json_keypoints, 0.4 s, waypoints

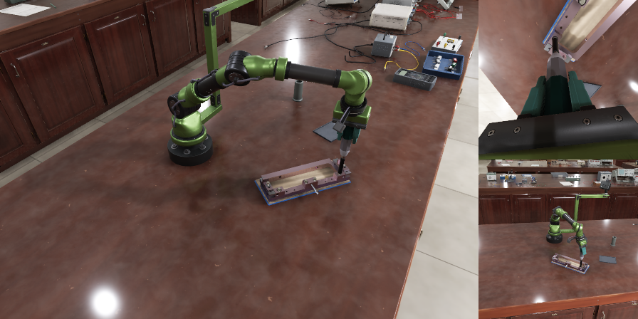R 536 127 950, -3 27 -96, -99 -12 0, 34. Camera 727 -774 1572, -42 65 -63, 85 53 -2
{"arm": {"points": [540.0, 94.5, 1065.2, 563.1, 130.8, 949.9, 509.8, 124.1, 949.7]}}

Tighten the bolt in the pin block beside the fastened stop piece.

{"arm": {"points": [540.4, 95.4, 1056.7, 546.9, 129.5, 941.4, 526.6, 127.0, 941.3]}}
